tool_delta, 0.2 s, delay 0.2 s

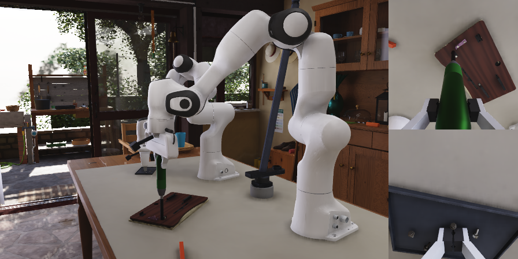R -281 471 1825, -1 100 -1, -14 1 99, 2. L -117 268 1110, -3 100 0, -49 -1 87, 33. Camera 487, 0 14 99, 100 1 0

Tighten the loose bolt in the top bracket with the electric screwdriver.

R507490466501498506498 L500500499499500500467
